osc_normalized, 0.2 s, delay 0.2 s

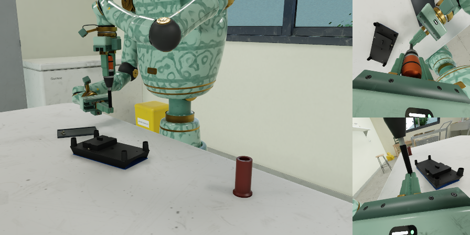R 354 10 108, 0 99 -11, 100 0 0, 3. L 354 22 245, 0 0 -100, -86 -51 0, 36. Base. Camera 968 1070 395, -64 -72 -25, -75 66 0

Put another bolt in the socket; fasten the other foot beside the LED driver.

[-0.001, -0.001, -0.005, 0.000, 0.000, 0.000, 0.99, 0.000, 0.000, 0.000, 0.000, 0.000, 0.000, 0.52, 0.000, 0.000, 0.000]
